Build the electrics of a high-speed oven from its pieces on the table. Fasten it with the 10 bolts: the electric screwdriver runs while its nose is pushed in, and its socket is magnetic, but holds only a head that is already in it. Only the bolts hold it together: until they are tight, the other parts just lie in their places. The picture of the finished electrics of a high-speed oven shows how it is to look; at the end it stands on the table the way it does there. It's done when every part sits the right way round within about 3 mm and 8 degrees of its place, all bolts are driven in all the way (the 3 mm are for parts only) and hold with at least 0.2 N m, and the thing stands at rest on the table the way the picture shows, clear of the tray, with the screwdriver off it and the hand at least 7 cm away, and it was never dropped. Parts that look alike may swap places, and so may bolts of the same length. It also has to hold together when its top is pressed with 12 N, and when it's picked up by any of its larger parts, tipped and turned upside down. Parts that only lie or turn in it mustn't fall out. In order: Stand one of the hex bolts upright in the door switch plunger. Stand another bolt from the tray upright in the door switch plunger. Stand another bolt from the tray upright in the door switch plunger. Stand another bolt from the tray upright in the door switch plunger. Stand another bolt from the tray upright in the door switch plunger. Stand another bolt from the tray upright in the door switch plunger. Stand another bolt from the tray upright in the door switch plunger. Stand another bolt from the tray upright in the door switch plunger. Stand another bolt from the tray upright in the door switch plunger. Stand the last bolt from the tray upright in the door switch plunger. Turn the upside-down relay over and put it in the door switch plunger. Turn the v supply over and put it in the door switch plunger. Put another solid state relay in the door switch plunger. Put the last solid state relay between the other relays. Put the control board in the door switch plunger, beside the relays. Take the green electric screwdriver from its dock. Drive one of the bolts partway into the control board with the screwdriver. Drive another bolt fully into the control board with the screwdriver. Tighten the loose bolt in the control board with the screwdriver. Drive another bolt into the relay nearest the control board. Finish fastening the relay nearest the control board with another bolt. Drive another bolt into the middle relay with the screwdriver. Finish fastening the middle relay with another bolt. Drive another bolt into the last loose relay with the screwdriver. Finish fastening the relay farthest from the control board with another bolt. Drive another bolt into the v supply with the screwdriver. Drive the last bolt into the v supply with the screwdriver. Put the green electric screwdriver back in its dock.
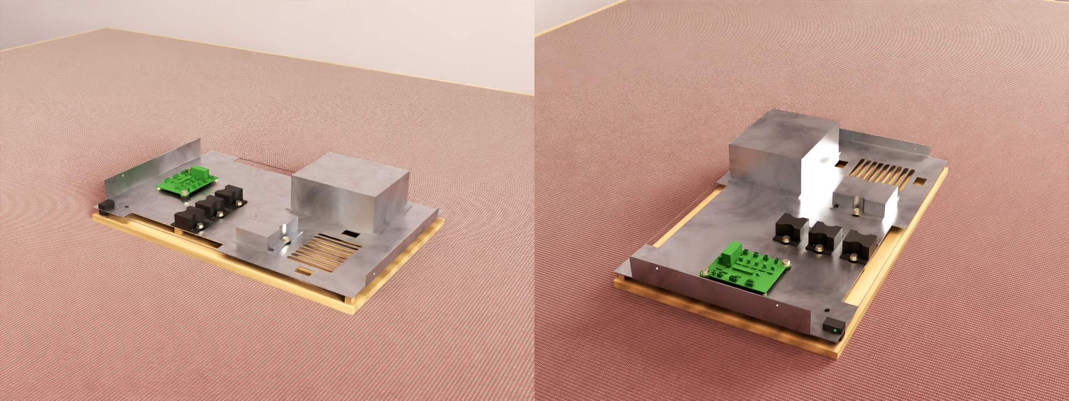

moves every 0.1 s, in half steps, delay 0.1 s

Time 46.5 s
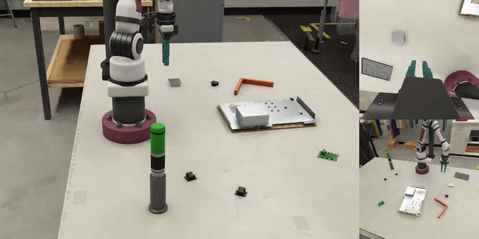C528 R486656650501600499522499403018

R434544564
R436544564502498504500
R435544566501496502500
R437544565503496501500
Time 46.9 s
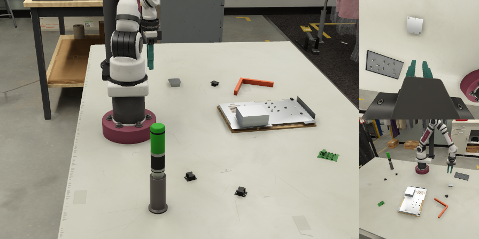C528 R471665663500600498524498403018

R440544564
R447540560504498503500
R456534551
R467530537
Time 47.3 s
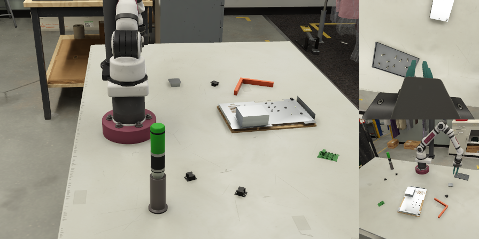C528 R458675677501600499526499403018

R479526524
R489520514
R493514508
R496510504
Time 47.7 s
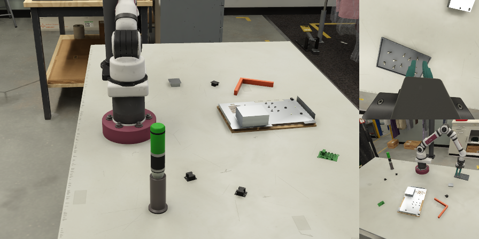C528 R455679680500600499526499403018

hold
R498502501
hold
hold
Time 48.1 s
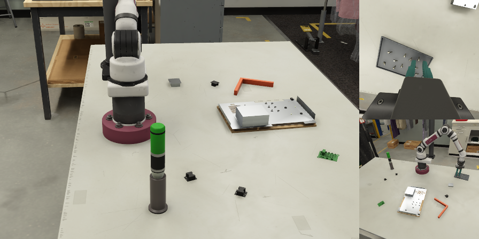C528 R455681681500600500526500403018

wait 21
R500500500500500500494
R501502502500502500500
R501506502500506500500
R501508502500508500500
R501510502500508500500
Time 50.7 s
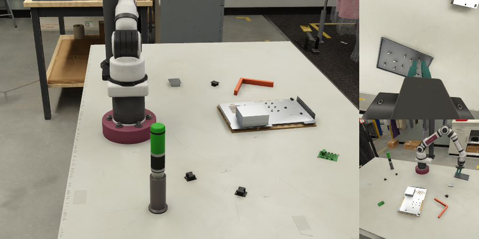C528 R455681681500600500523500403012

R500512500
R499512498
hold
hold
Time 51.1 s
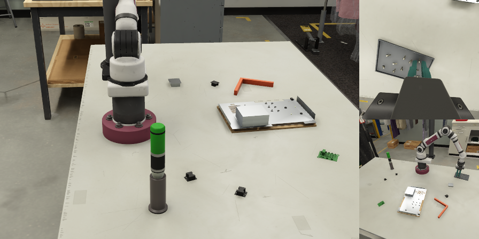C528 R455684681500600500521500402012

R500502500500500500495
hold
hold
R500502500500500500497
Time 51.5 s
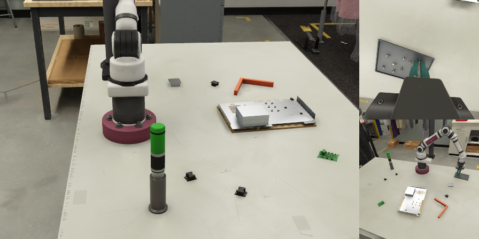C528 R455684681500600500521500402007

hold
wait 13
R500500500
R500496500
R500486500
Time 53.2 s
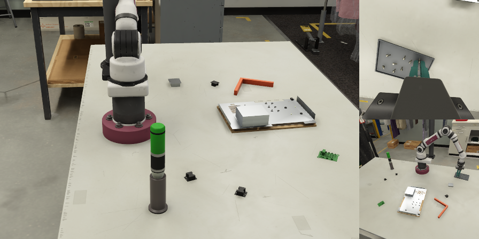C528 R455683681500600500521500402006

R501474497
R504462496498500501500
R512452492496504504500
R526454480492508511500
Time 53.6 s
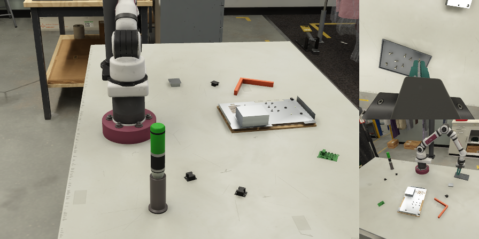C528 R456675680499600499520499402006

R547466465489510514500
R563480453488512517500
R572492448488514517500
R578498445489514519500
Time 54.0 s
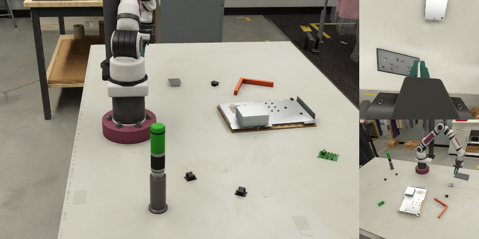C528 R468670671486599493511494401006

R580500444490512521500
R581500448490512521500
R583502452492512520500
R588502456494512519500
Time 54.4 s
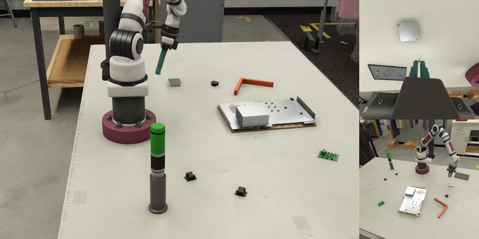C528 R486670660469594490503490401006

R592500461496514520500
R594500464499514521500
R591502468499512521500
R589502467501512520500
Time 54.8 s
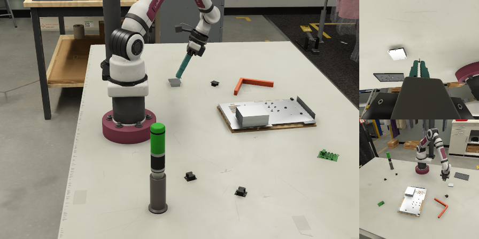C528 R505669653453588493495489401006

R589504462503512519500
R587504459503512519500
R584504453505514520500
R580506446507514519500
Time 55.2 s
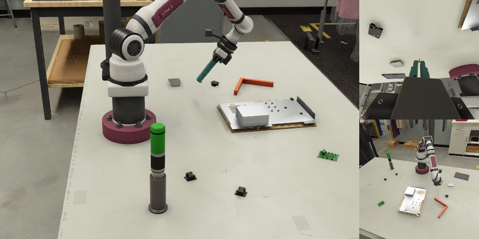C528 R524669644439579501487491401006

R574506438509512518500
R569506432509512518500
R563508428511512517500
R556510425510512515500
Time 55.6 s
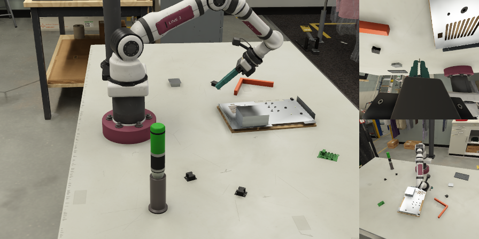C528 R539670630429570513478497402006

R549510424508510512500
R546512430506506508500
R538514443
R529516459500502500500
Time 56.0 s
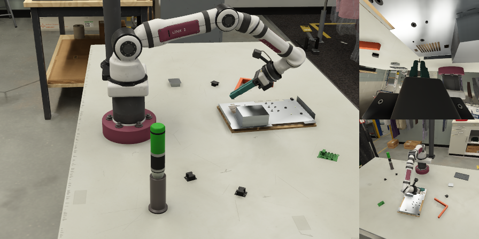C528 R549672616426564521473500404006

R518516473
R512516483
R507512492
R503508496
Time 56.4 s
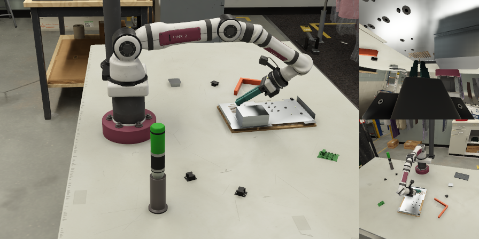C528 R551675612426564521473500404006

R502504499
hold
hold
hold
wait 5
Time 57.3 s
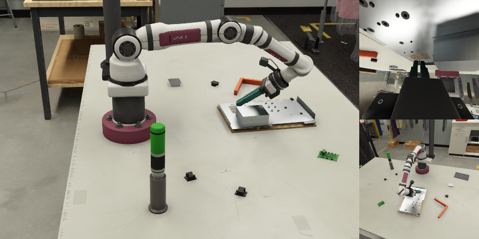C528 R552676612426564521473500404006

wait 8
R500502500
R500504500
R502506499498498501500
R504506498
R502504499
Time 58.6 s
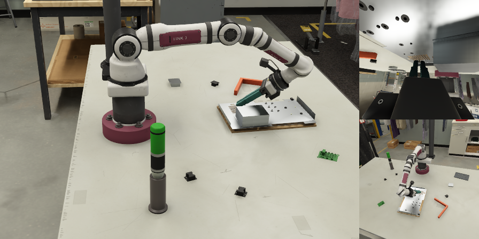C528 R552677612426564520474499404006

hold
R500502500
hold
hold
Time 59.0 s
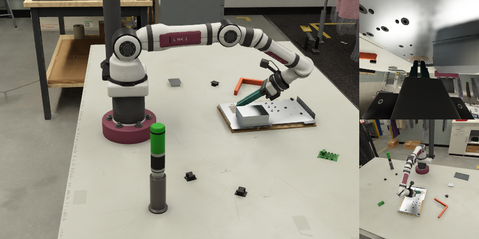C528 R552677611426564520474499404006

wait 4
R502502499
R502506499
R502508499
R504506500
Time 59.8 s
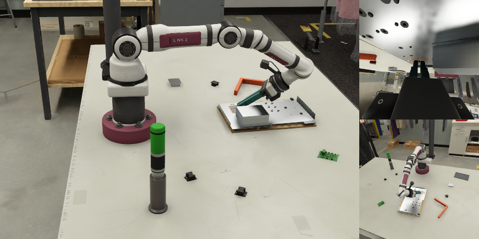C528 R552678611426564520474499404006

R504506498
hold
hold
hold
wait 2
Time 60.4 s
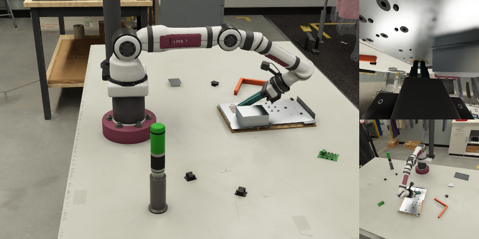C528 R553679611426564520473499404006

hold
R500502500500500500506
hold
hold
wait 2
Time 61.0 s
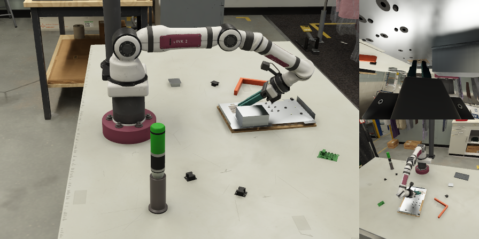C528 R553679611426564520473499404012

hold
hold
hold
hold
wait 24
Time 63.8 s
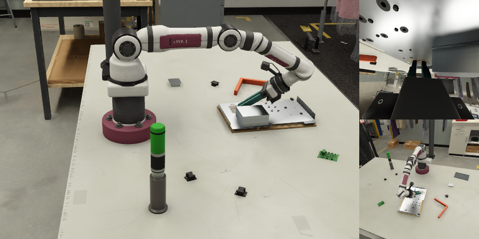C528 R553679611426564520473499404012

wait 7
R500500500
R500496500
R499490503
R495480507
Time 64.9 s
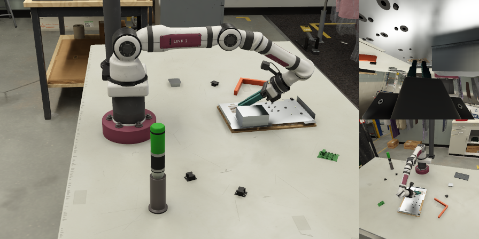C528 R553678611426564520473499404012

R487472518497498499500
R475474535496496496500
R465480551492494493500
R454486565490492489500
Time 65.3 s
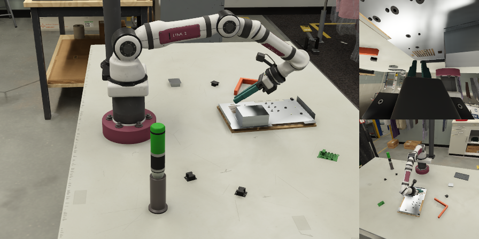C528 R548673618428567516476497403012

R448492575488492486500
R441492579487492484500
R435492575487490484506
R434494573490490480500
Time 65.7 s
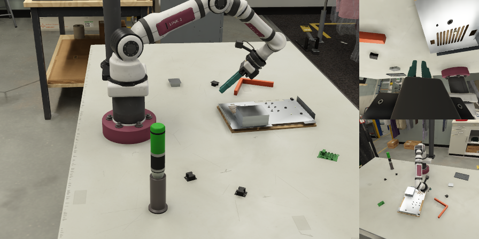C528 R535672634435576504482490402012

R430496571492490479500
R422494564493490481500
R419492556495490480500
R416494551496490479500
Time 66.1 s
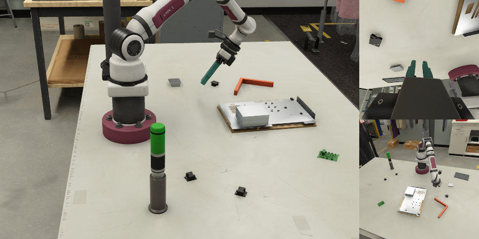C528 R519671648448585494488486402018

R412496548496490479500
R408500544499490480500
R407502542501490479500
R411504540501490479500
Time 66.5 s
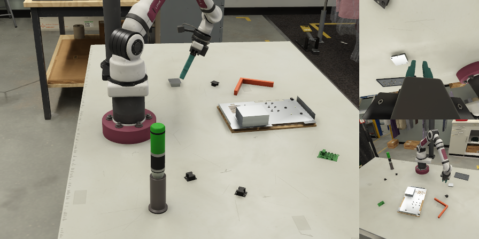C528 R499671658464592489493486401018

R411504542504490480500
R412506547506490481500
R409506550506490481500
R411508549508490480500
